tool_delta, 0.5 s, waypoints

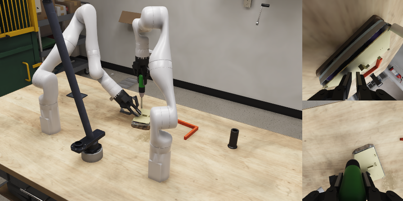R -35 700 1649, 0 100 3, 74 2 -67, 36. L -60 854 1552, 71 67 -22, 66 -52 54, 13. Camera 917, 1 45 89, 100 -2 0

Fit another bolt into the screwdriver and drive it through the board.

R499501494499499500490 L504499502500501500499
